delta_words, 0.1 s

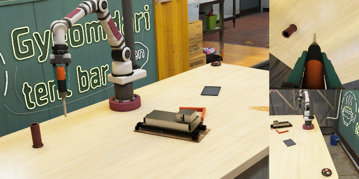R -341 489 1594, -2 97 -25, 100 2 0, 35. Camera 748, -2 31 95, 100 7 0

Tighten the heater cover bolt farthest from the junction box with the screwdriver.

R right 58 down 5 away 11 tipaway 1 ccw 17 tipright 1 close 10
